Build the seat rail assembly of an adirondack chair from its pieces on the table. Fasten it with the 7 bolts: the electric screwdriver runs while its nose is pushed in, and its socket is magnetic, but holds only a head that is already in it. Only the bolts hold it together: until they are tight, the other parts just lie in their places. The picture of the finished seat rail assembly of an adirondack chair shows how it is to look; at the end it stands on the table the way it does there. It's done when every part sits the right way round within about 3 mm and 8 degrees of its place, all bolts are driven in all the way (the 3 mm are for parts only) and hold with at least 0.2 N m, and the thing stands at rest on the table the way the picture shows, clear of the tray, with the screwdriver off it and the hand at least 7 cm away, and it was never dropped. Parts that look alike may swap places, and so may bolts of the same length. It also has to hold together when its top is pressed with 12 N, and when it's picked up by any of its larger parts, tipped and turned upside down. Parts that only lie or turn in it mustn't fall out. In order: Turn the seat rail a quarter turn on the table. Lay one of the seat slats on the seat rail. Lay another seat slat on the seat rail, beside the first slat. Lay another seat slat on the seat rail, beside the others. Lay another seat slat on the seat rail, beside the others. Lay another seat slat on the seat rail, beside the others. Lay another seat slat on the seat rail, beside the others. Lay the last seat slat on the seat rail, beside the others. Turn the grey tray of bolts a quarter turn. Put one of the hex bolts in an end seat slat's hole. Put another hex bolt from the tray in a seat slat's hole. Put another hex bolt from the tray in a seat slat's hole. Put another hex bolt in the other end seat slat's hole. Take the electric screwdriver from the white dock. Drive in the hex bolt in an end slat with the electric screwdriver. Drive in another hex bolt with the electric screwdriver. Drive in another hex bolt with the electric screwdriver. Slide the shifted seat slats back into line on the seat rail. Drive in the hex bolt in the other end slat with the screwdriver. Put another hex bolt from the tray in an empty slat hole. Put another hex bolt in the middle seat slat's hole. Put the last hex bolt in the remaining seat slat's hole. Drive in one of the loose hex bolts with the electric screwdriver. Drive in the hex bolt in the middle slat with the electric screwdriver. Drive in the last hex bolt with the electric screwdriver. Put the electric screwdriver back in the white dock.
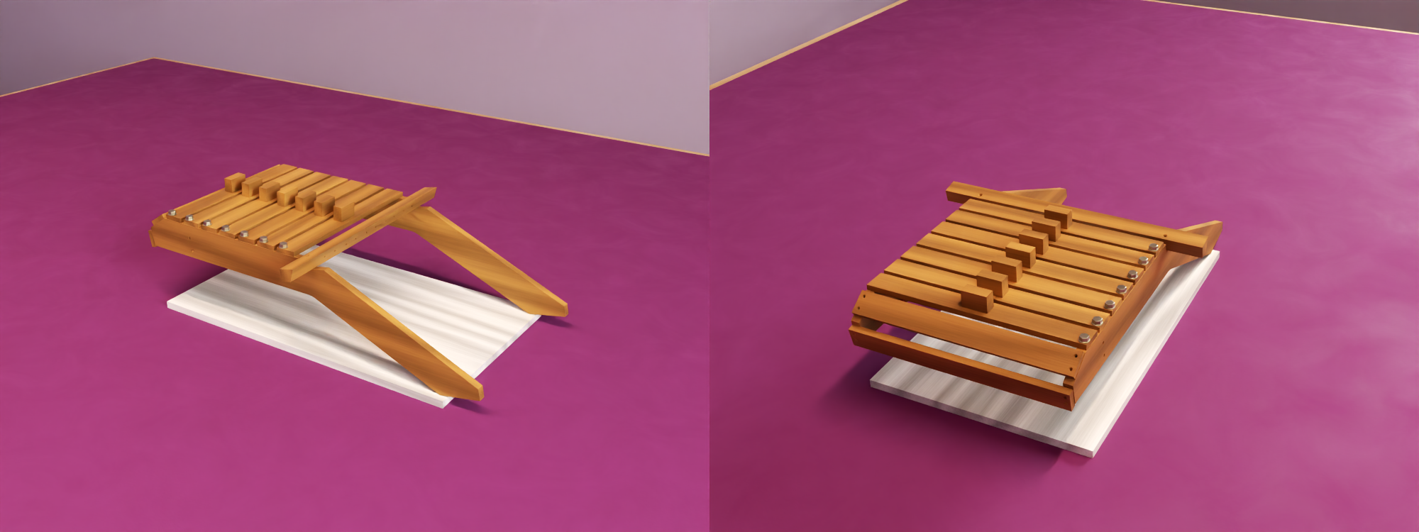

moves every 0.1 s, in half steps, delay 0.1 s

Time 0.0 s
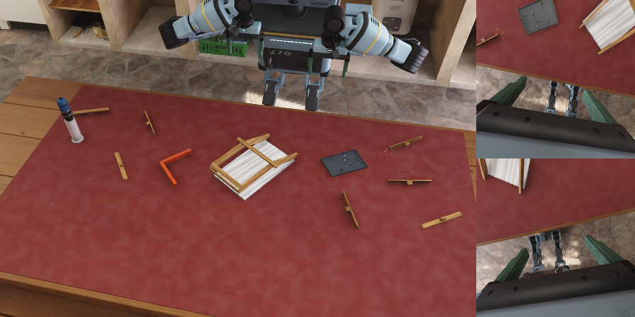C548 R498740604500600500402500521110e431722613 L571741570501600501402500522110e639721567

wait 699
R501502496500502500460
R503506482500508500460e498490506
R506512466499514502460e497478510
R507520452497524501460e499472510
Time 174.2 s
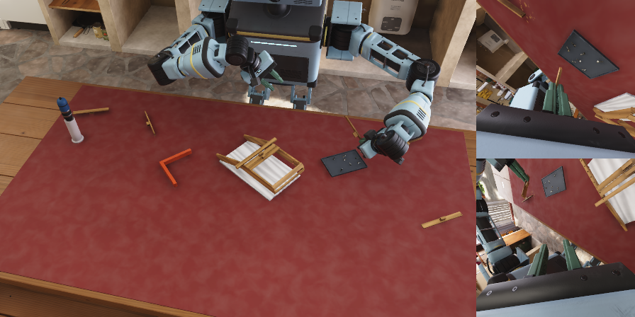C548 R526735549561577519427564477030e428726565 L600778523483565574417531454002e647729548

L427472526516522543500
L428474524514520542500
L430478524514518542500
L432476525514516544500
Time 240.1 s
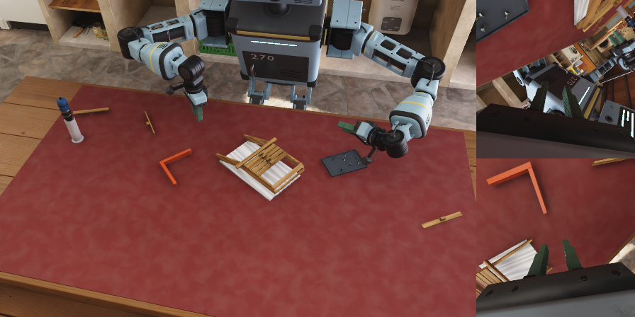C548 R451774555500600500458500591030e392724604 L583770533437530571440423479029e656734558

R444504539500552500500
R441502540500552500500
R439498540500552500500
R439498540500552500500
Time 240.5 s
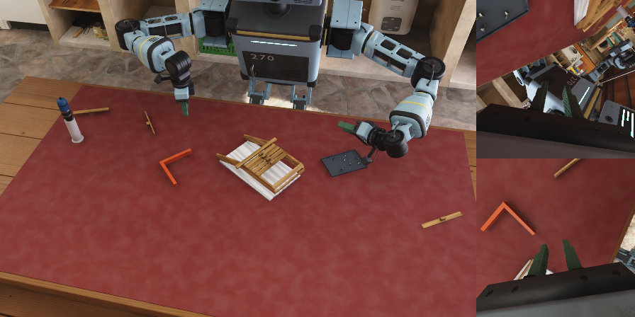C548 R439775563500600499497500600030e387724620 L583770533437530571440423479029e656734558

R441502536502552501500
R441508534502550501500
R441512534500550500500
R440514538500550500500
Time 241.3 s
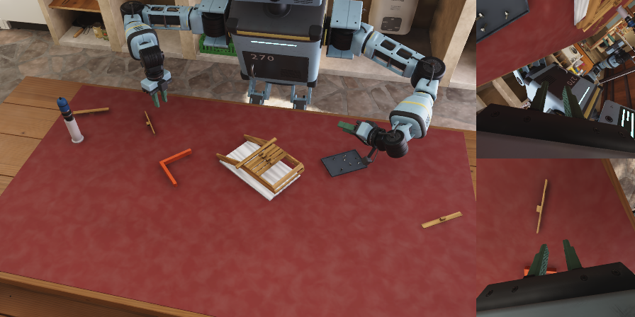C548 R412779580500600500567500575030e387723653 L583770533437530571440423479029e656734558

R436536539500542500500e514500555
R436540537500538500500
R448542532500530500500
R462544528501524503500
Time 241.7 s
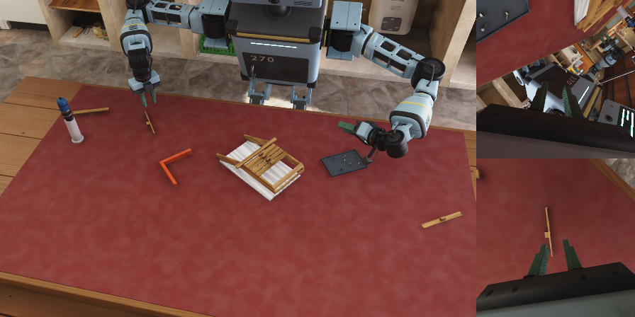C548 R398787589501600500587500550030e390723665 L583770533437530571440423479029e657735559

R478542516499514502500
R492536506500504500500
R496522499
hold
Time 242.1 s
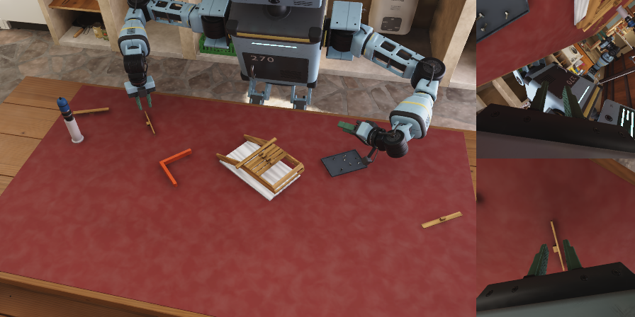C548 R393796593500600500592500540030e391723668 L583770533437530571440423479029e657735559

hold
R502500501
hold
R500500500
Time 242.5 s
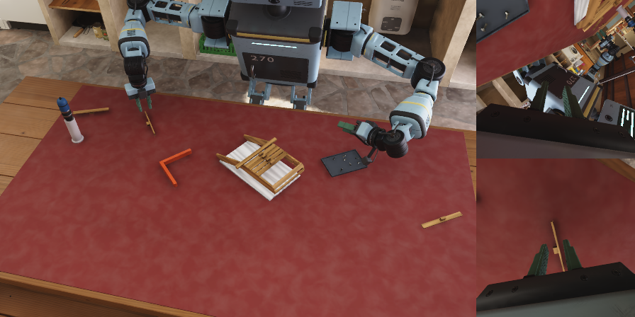C548 R393797593500600500592500540030e391723667 L583770533437530571440423479029e657735559

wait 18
R500502500
R500514500
R502528501
R502540501
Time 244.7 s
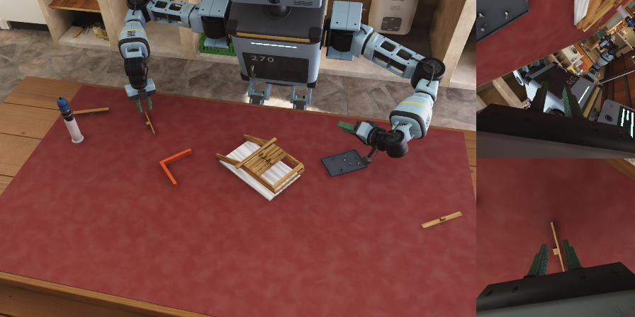C548 R393799593500600500592500540030e391723667 L583770533437530571440423479029e657735559

R501544503
R502536501
R502526501
R501518498
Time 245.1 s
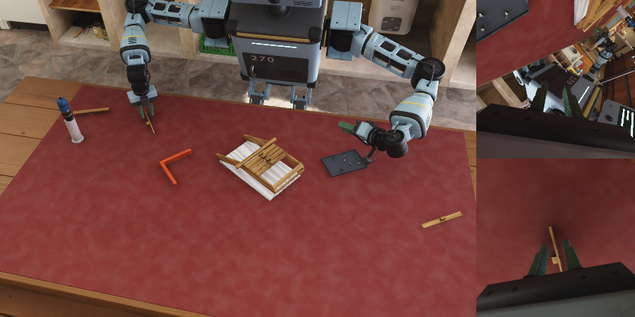C548 R393807593500600500592500540030e390723664 L583770533437530571440423479029e657735559

R499516497
R500510500
hold
hold
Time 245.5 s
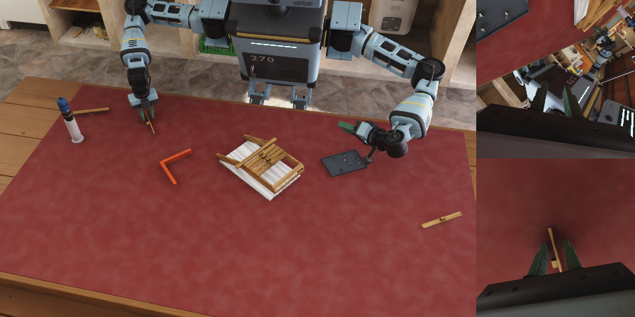C548 R393810593500600500592500540030e389724663 L583770533437530571440423479029e657735559

R500500500500500500470
hold
hold
hold
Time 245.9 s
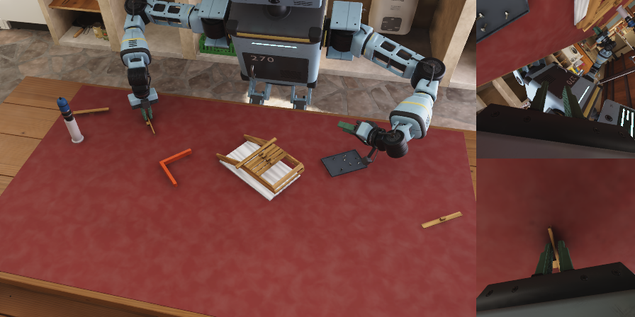C548 R393810593500600500592500540005e389723663 L583770533437530571440423479029e657735559

hold
hold
hold
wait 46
R500492500 L494498500501500498500
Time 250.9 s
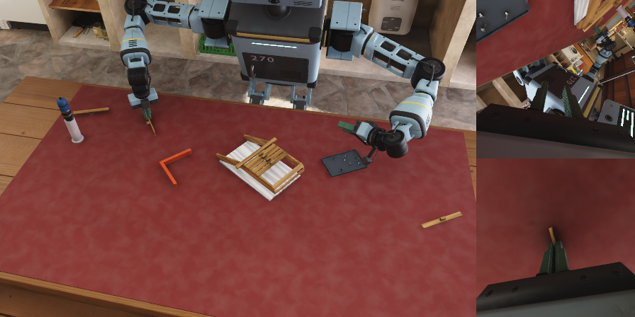C548 R393810593500600500592500540003e389723663 L583770533437530571440423479029e657735559

R501478498 L480494498504498495500
R503460497500498500500 L458490495507494490500
R509442492501494498500 L435488493511490485500
R516428490499490497500 L423486491515488478500
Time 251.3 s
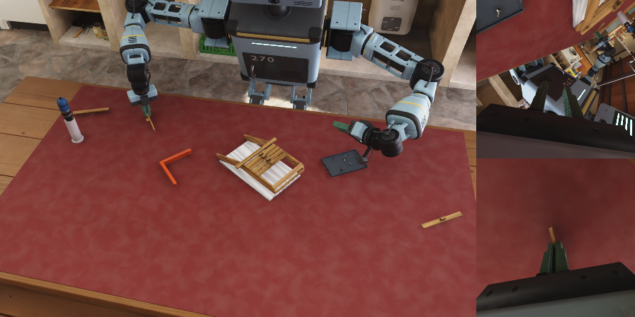C548 R394803592500600500591500541003e390723664 L577769532437531571436427475029e655735557

R526420485497482497500e503502511 L417482491519486472500
R532418485497476497500 L417480491522482471500
R530418484497474495500 L421482490522480471500
R530422484495472494500 L426486490522480469500
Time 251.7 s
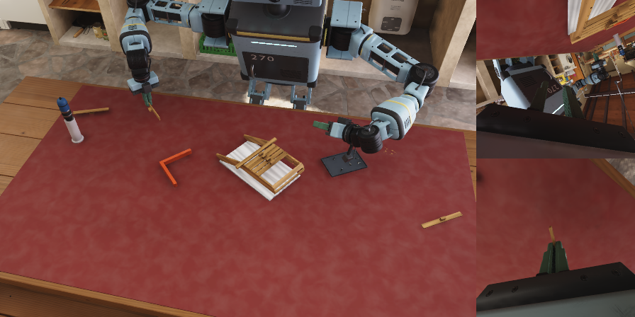C548 R399786589502600498584499554003e390723667 L559765531436534569426447458029e648734549

R532424478493470496500 L426482490522480469500e464480466
R535428475495468496500 L425484491524478470500
R539430474495468496500 L423484493523478472500
R544430472493466496500 L421482492521480473500
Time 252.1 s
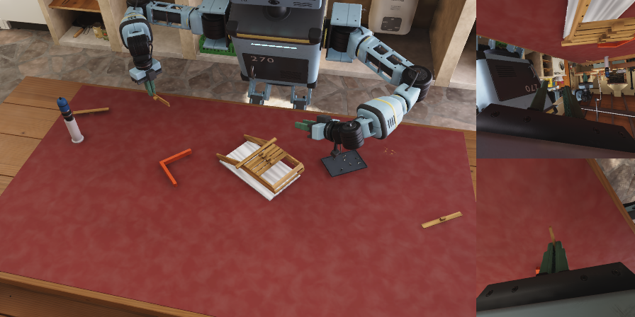C548 R406769584506600495570500572003e389724664 L543761529435538566424474440029e640731542

R549434469493464496500 L421484492520480475500e447476469
R554438467490464497500 L423484493517482478500
R564450463490466497500 L430490497514486483500
R570460463490464497500 L442500505509492490500
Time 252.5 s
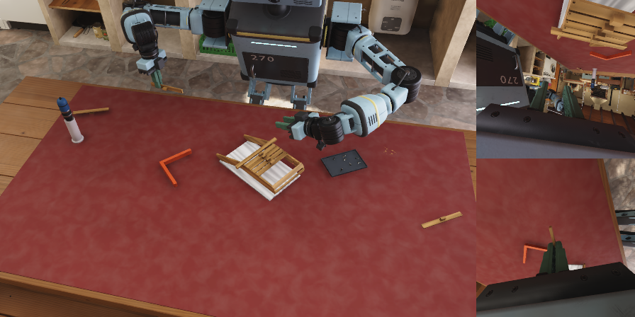C548 R418755578510599490549504587003e387722654 L526758527434541563430497428029e628726535

R573466460490464497500 L459504510503496497500
R574476458490464497500 L475508513
R571486459488464498500
R573496460488464498500 L499502502
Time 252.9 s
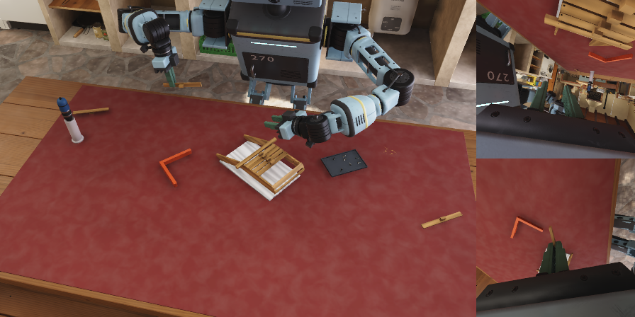C548 R433749569515598487523509597003e385721639 L518759530433541562432501427029e622726532

R576498459488464498500
R578498459487462500500e510492426 L500500500
R578498459485464500500
R578500459487464500500
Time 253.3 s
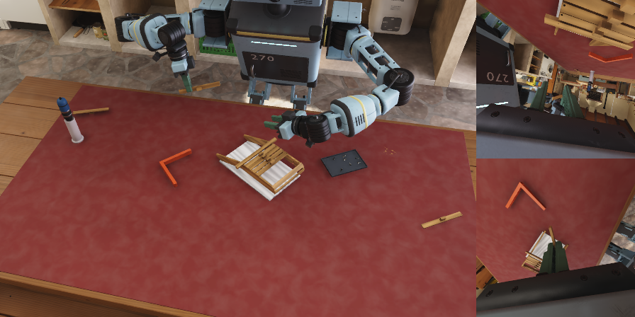C548 R450748560519597482496519598003e387720623 L518759530433541562432500427029e622726532

R578502459487466500500e522496421
R578498457485466500500 Le503498499
R578498459485466502500
R578500457485468502500
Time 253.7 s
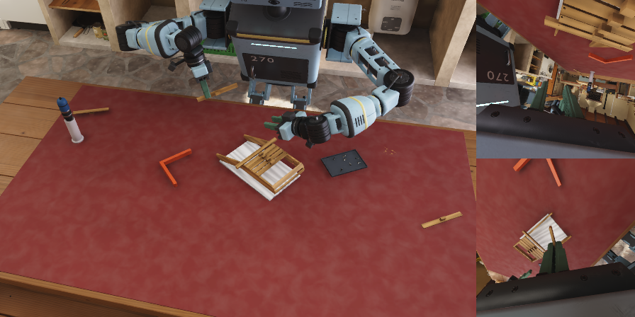C548 R466748551524595479471528591003e391719606 L518759530433541562432501427029e622727532

R578514459487470502500
R576518459487470502500
R576526459487472502500
R575534460487474502500
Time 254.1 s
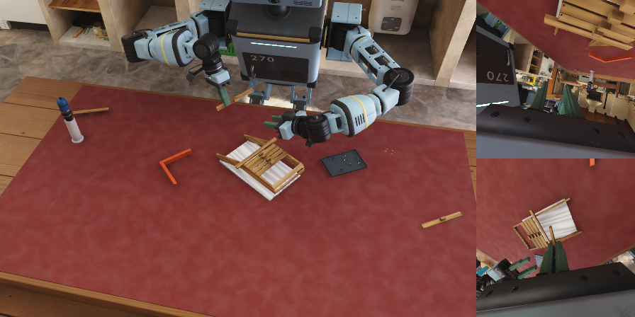C548 R483751542527593475450535579003e400720590 L518759530433541562432501427029e622726532

R572542464487476502500
R563544465489478501500
R556540469491482501500
R545534476494488500500e532512470
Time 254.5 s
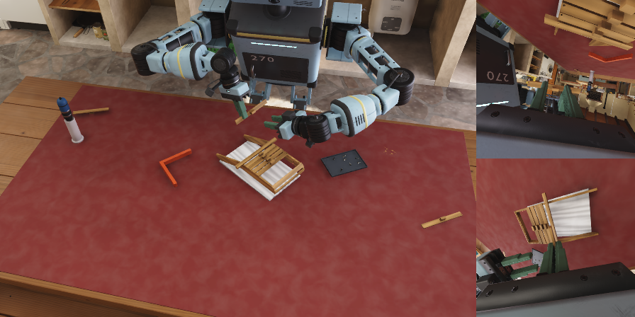C548 R498760534530591473437540566003e410725577 L518759530433541562432501427029e622726532

R534526483494492500500
R522518490
R510508495
hold
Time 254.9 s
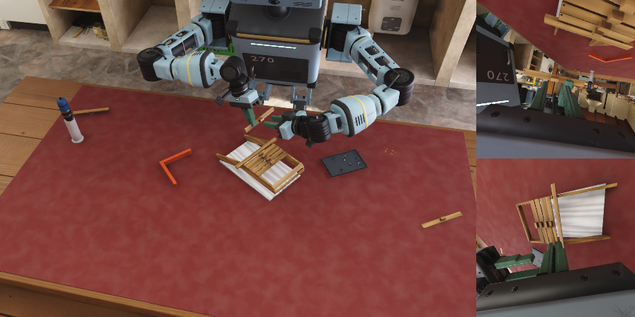C548 R505765531531591471433542561003e416727572 L518759530433541562432501427029e622726532

hold
hold
R500500500500498500500
hold
hold
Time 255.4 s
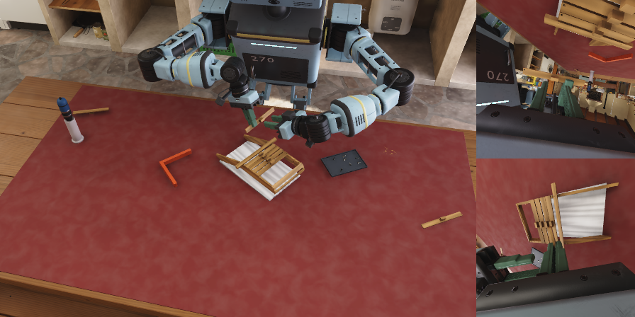C548 R505765530531591471433542561003e416727572 L518759530433541562432501427029e622726532

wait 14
L499502502
L495506509501498498500
L488512517501496498500
L483516522
L478518523
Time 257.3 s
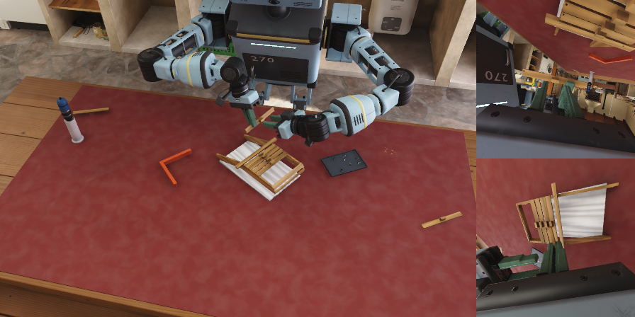C548 R505765530531591472433542561003e416727572 L517760532433542561433501426029e622726532

L480514519
L486510512
L487506509
L489506507
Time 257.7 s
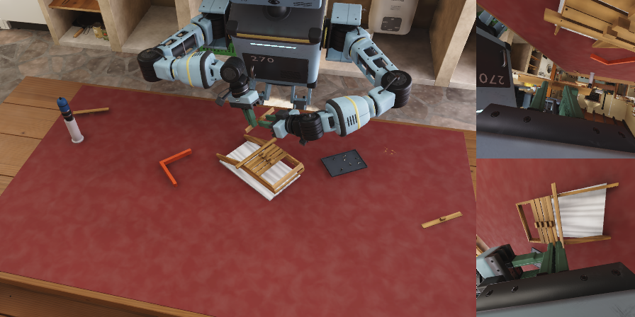C548 R505765530531591472433542561003e416727572 L513763536433542561433501425029e620728532

L494504505
hold
L500500500
L500500500500498500480
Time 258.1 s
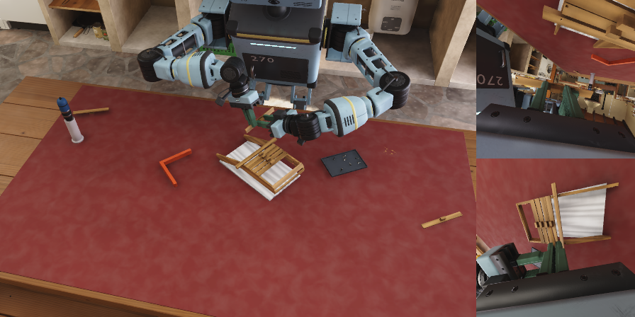C548 R505765530531591472433542561003e416727572 L512764537433542561433502425029e619728531

hold
hold
hold
hold
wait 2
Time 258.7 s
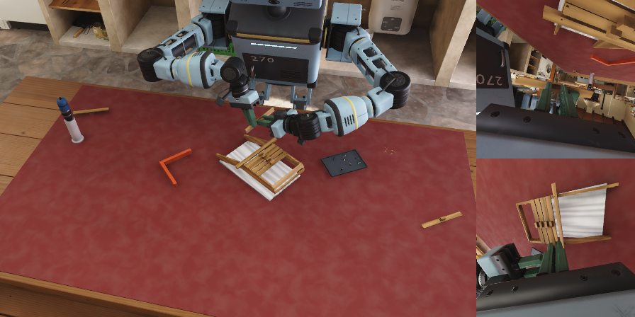C548 R505765530531591471433542561003e416727572 L512764537432542561434502425016e620728531

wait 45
R499500502500500500527
hold
hold
hold
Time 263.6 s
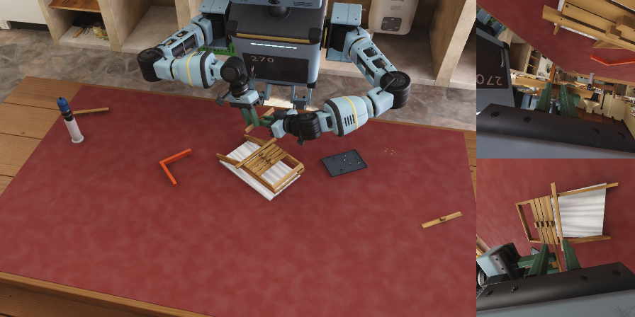C548 R505765531531591471433542561030e416727572 L512764537432542560434502425016e620728531

R498498499
R495488503
R489476507
R474466517502502501500
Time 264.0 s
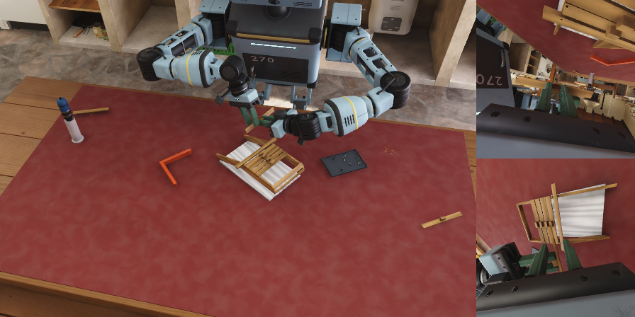C548 R504764531531591471433542561030e416727573 L512764537432542560434502425016e620728531

R454462528
R431474535504504501500
R412492540506506502500 L500498500
R403506537506508502500e433502582 L507494492
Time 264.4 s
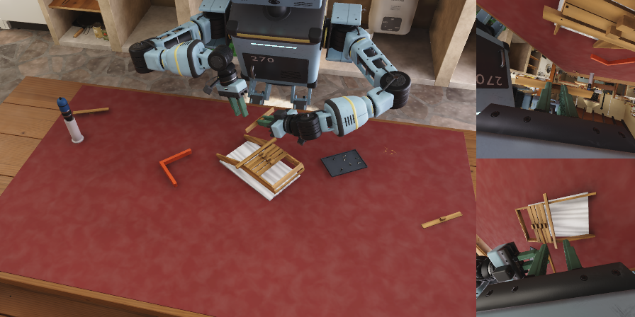C548 R492757537530591472434541563030e408724579 L512764537432542560434502425016e620728531

R401512534506508502500 L516492482499502497500
R403514535508508502500 L520498469489502488500
R403514537508510502500 L519508458477502478500e489450496
R402520541508510502500 L519518453468502467500
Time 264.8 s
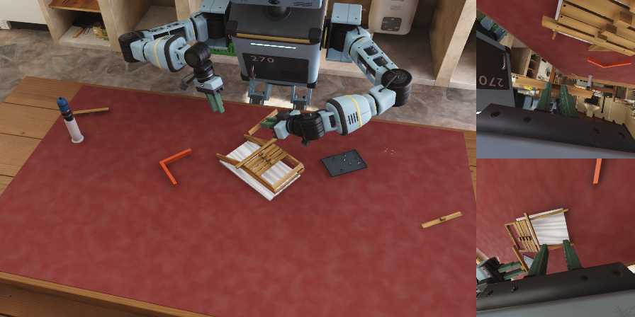C548 R471760545527593475438537569030e395725598 L515764532435549559433501425016e620726531

R401524543510510503500e465500600 L519522452460502460500
R402522539510510503500 L518524449457504457500
R404518533507512504500 L518524449457504455500
R401518534509512505500 L517524451457504455500
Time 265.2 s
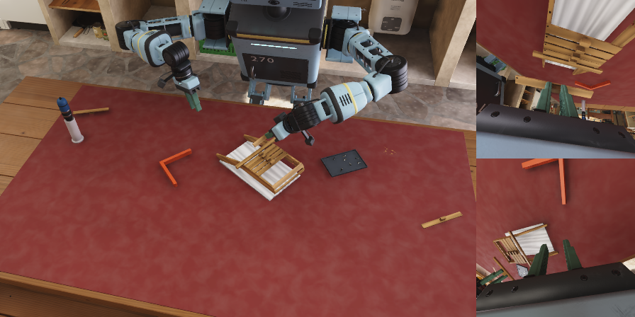C548 R450764554524595478443532576030e387726620 L519769521455579541431499427016e614712531

R398518540509512505500 L517524453457504455500e436432505
R398518538509512505500 L515526452459504456500
R401516536509512505500 L515528450462504459500
R400516538510512503500 L516536457470502468500
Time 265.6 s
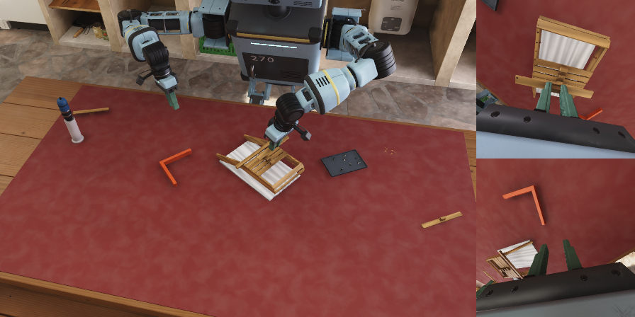C548 R428768562519597482449525582030e385725639 L522774511486598515429500430016e600698531

R400516540507514504500 L510538468478502476500
R400516538507514504500 L507538483489502488500
R400516538509514505500 L503534497
R401516536508512507500 L502522501500500500500
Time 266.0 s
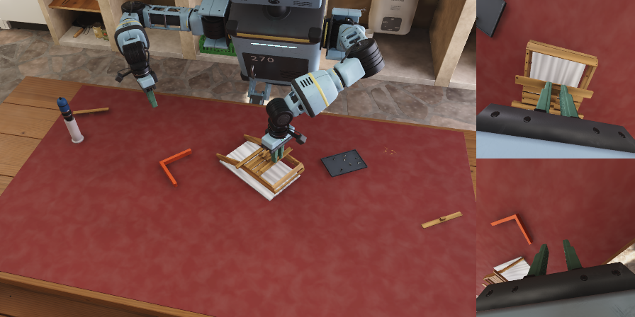C548 R406772570516598486457519588030e387724653 L525782505500600502428501430016e590697531

R401518534506512506500
R403516535506512506500
R405516536506514506500 L499500502
R403516535506514506500e503504511
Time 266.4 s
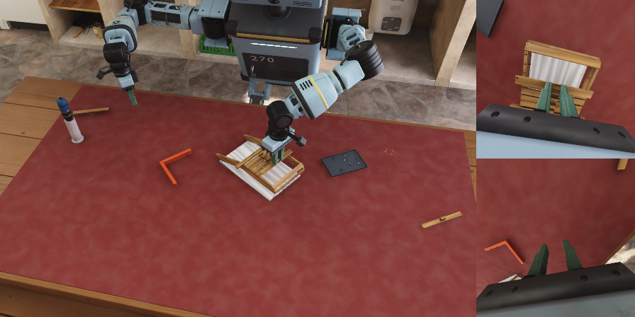C548 R385775578511599491465513593030e388722660 L525784505500600502428501430016e590698531

R399518536507512504500 Le496494501
R396518537507510504500e500502500
R396520537506512506500
R398522538506512506500
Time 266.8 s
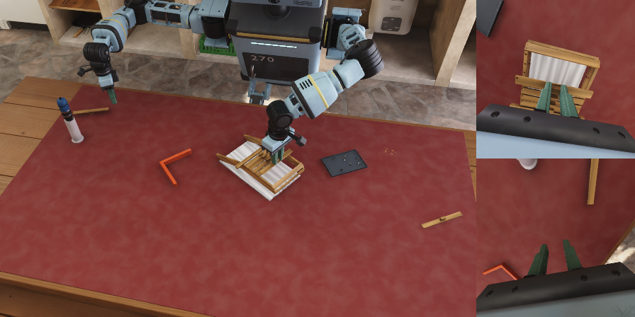C548 R363779586507600495473507596030e389722661 L525784505500600502428501430016e590698531

R399518536505510506500
R403522537505508506500
R403520537505508506500
R405522536505508506500
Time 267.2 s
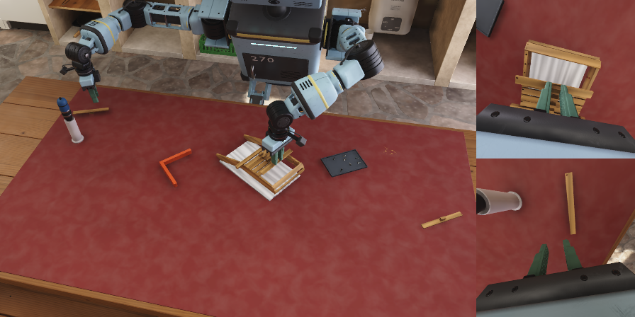C548 R342783595503600498480503598030e388723657 L525784505500600502428501430016e590698531

R412524534503508505500
R424530529503506505500
R438534523501504504500
R464536510
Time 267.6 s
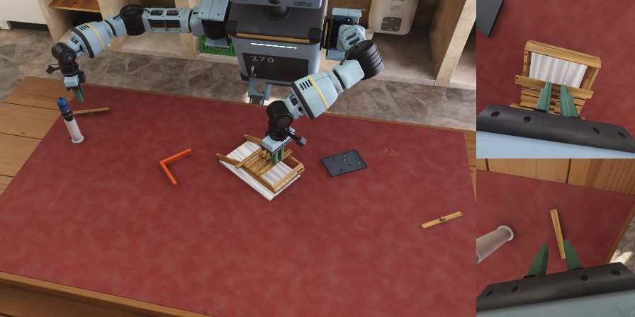C548 R324789602501600500485500599030e386726648 L525784505500600502428501430016e590698531

R485534500
R499520497
R500506500
hold
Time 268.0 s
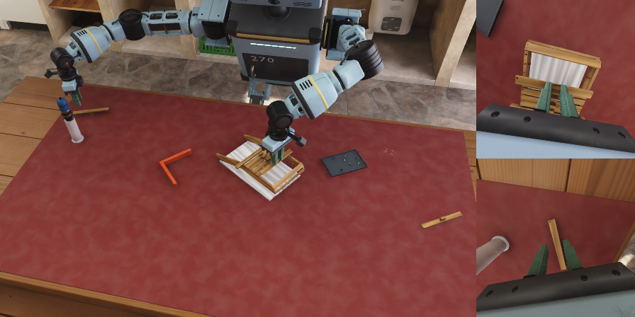C548 R321795603500600500486500599030e385729644 L525784505500600502428501430016e590698531

hold
hold
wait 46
L499504497
L497514495497500501500
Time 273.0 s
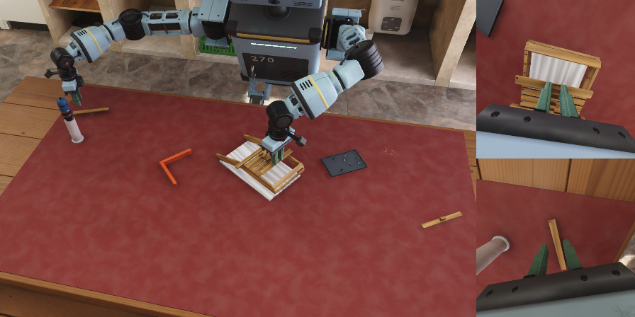C548 R321795603500600500486500599030e385728644 L525784505500600502428501430016e590698531

L497518495
L499510497497502501500
hold
L500500500
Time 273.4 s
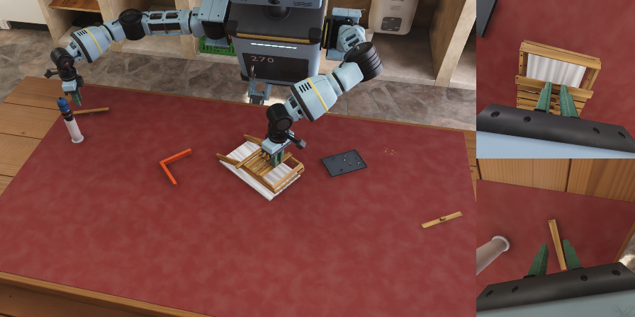C548 R321795603500600500486500599030e385728644 L524787504499600500428499431016e590700531

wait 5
L501502498
L501506498
L503512499
L503514499
